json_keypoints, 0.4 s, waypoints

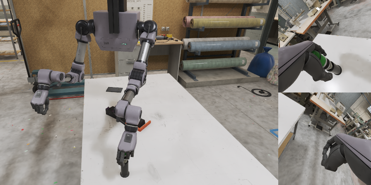R 500 -328 207, 0 0 -100, 100 0 0, 0, tips 16 41 108, 21 51 109, 5 44 70, -11 40 62, -27 38 56. L 677 173 120, -5 -1 -100, -98 17 5, 62, tips 15 -8 124, 24 -85 125, 5 -86 125, -11 -40 66, -27 -37 59. Base. Camera 1366 326 831, -89 -11 -45, -13 99 2
{"right": {"points": [500.5, -328.5, 327.3, 490.3, -328.3, 207.4, 510.3, -328.3, 207.3], "thumb": [15.7, 41.0, 107.6], "index": [21.2, 50.7, 109.2], "middle": [5.0, 43.9, 69.8], "ring": [-11.4, 40.2, 62.4], "little": [-27.2, 38.1, 56.5]}, "left": {"points": [682.8, 173.5, 240.3, 636.4, 179.5, 122.5, 717.0, 165.9, 118.4], "thumb": [14.5, -8.4, 124.1], "index": [23.9, -84.8, 125.4], "middle": [5.0, -85.7, 125.4], "ring": [-11.3, -40.2, 66.0], "little": [-27.0, -37.4, 59.5]}, "base": [0.0, 0.0, 0.000]}

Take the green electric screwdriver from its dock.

{"right": {"points": [500.8, -328.3, 327.6, 490.4, -328.4, 207.6, 510.6, -328.3, 207.5], "thumb": [16.0, 42.2, 107.0], "index": [21.2, 49.9, 108.1], "ring": [-11.5, 41.2, 61.5], "little": [-27.2, 38.0, 56.6]}, "left": {"points": [681.9, 173.3, 241.3, 635.0, 179.4, 123.6, 715.4, 165.8, 119.2], "thumb": [14.6, -8.6, 124.4], "index": [24.0, -85.0, 125.4], "ring": [-11.5, -40.3, 65.2], "little": [-27.3, -37.5, 59.0]}, "base": [0.0, -0.1, -0.001]}
